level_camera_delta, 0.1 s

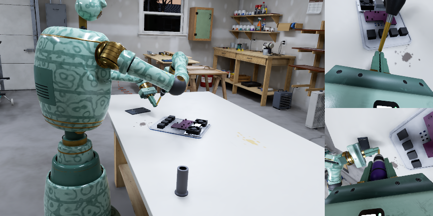R 30 351 1607, -35 86 36, 60 51 -62, 32. L -29 473 1667, 51 68 -52, -71 0 -70, 1. Base. Camera 557, 1 28 96, 100 -4 0

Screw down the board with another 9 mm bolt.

R498504501500500500468 L502496498499500499499 B500500500
